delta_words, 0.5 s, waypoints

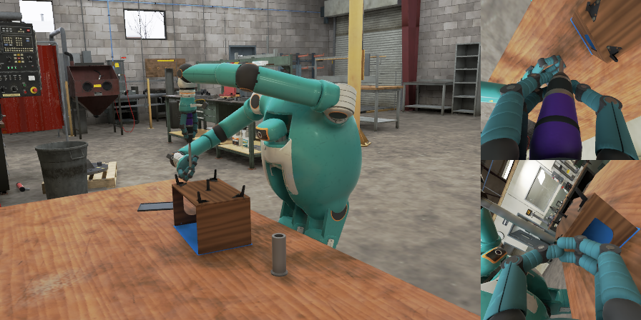R -202 378 1670, 37 -1 -93, -54 81 -22, 0, tips 0 -4 128, 12 3 129, -12 4 130. L -209 238 1672, -4 100 4, -32 3 -95, 21, tips 0 19 144, 12 -19 146, -12 -17 146. Base. Camera 1319, -1 20 98, 100 3 0

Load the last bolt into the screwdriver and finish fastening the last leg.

R right 0t500503498i500498499m500498499 L left 1 away 1 cw 24 close 15t500472486i500526489m500520491 B500500500
